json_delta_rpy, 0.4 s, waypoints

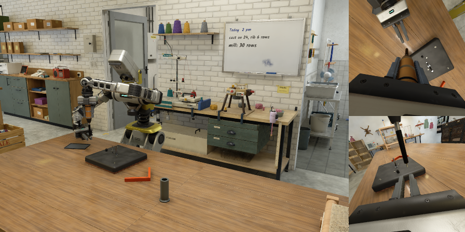R 452 -21 99, 34 93 -14, 94 -34 0, 14. L 471 16 259, 0 0 -100, -55 83 -1, 35. Base. Camera 1606 1366 666, -82 -52 -24, -54 84 0

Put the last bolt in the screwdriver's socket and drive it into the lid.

{"right": {"position": {"x": -15.6, "y": -37.4, "z": 7.7}, "rotation": {"roll": -7.1, "pitch": -5.2, "yaw": 8.7}}, "left": {"position": {"x": 48.1, "y": 67.2, "z": -22.5}, "grip": 0.23}, "base": {"forward": 0.1, "left": 0.0, "turn_left": 0.0}}
